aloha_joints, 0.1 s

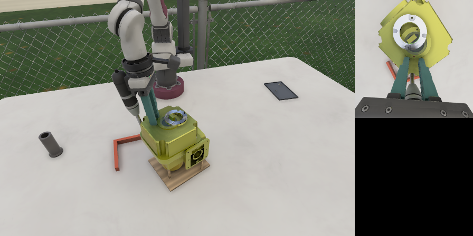R joints 17 32 80 -16 79 70, 446 -107 208, 4 11 -99, 92 -38 0, 19. Camera 866 -125 561, -74 15 -65, 22 97 -4
[0.293, 0.558, 1.405, -0.278, 1.381, 1.227, 0.24]

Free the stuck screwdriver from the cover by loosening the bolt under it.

[0.296, 0.556, 1.408, -0.277, 1.379, 1.225, 0.28]
